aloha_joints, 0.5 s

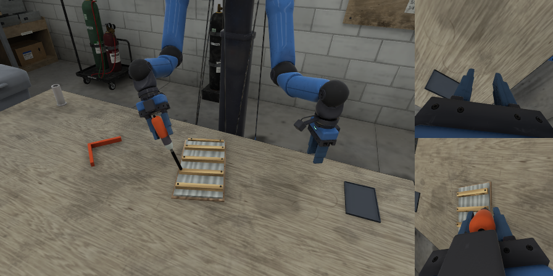R joints -14 25 83 27 -78 -9, 643 20 163, 34 53 -78, 47 -81 -35, 39. L joints 36 22 87 0 -109 84, 472 496 112, -1 0 -100, -87 -50 0, 40. Torso joints 687. Base. Camera 1246 461 665, -74 -34 -58, -42 91 1
[0.623, 0.385, 1.512, -0.001, -1.897, 1.465, 0.43, -0.236, 0.432, 1.444, 0.464, -1.361, -0.152, 0.41, 0.687, 0.000, 0.000, 0.000]

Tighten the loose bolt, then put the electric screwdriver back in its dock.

[0.623, 0.385, 1.511, -0.001, -1.896, 1.464, 0.43, -0.236, 0.435, 1.482, 0.484, -1.398, -0.146, 0.01, 0.687, 0.000, 0.000, 0.000]
